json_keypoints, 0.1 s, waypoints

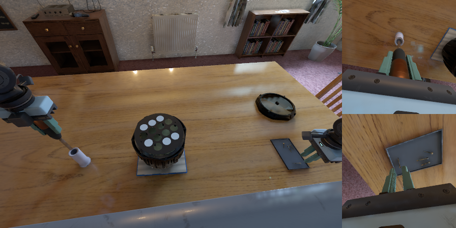R 333 -587 68, 0 0 -100, 99 -12 0, 16. L 458 339 245, 0 0 -100, 0 -100 0, 31. Base. Camera 147 -10 628, 65 -8 -75, -12 -99 0
{"right": {"points": [333.1, -586.9, 187.9, 315.3, -584.6, 67.9, 350.7, -589.0, 67.9]}, "left": {"points": [457.7, 339.4, 365.2, 457.8, 313.9, 245.3, 457.7, 364.7, 245.2]}, "base": [0.0, 0.0, 0.000]}

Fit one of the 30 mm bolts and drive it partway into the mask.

{"right": {"points": [333.9, -587.0, 188.3, 316.0, -584.6, 68.4, 351.3, -589.1, 68.3]}, "left": {"points": [458.6, 339.4, 378.8, 458.6, 328.6, 258.9, 458.7, 349.6, 258.8]}, "base": [-0.3, 0.0, 0.000]}
